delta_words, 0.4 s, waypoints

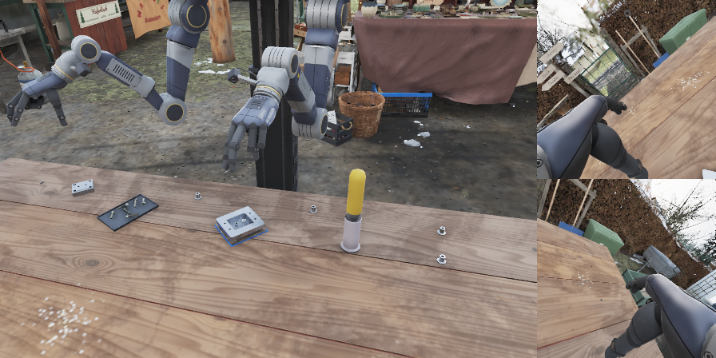R -643 395 955, -25 95 -18, -78 -31 -54, 96, tips 15 -12 123, 24 105 124, 6 106 125, -10 40 67, -21 39 60. L -68 393 699, -13 95 -29, 40 31 86, 96, tips 15 12 123, 23 -106 124, 6 -106 125, -10 -40 66, -21 -38 62. Base. Camera 662, -2 54 84, 100 4 0

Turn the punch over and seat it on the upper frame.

R right 1 down 5 away 3 tipaway 0 close 2t500508502i499494502m500496500r500500498l500500499 L right 4 down 4 away 5 tipaway 1 ccw 1 tipleft 1 close 2t500492502i500506502m500504500r500500498l500499498 B500499500
